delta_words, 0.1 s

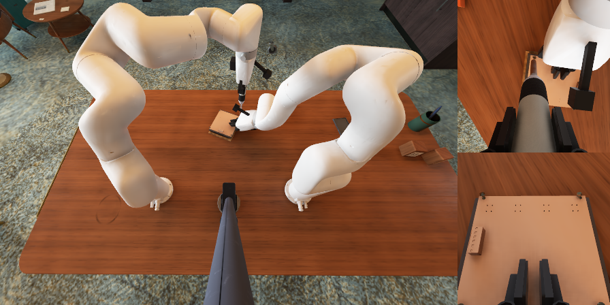R 30 729 512, -71 64 31, 40 0 91, 10. L 62 529 566, 0 100 0, -27 0 -96, 31. Camera 786, 0 91 42, 100 0 0

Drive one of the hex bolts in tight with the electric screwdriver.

R right 1 down 4 near 2 tipaway 0 open 1 L up 1 close 31
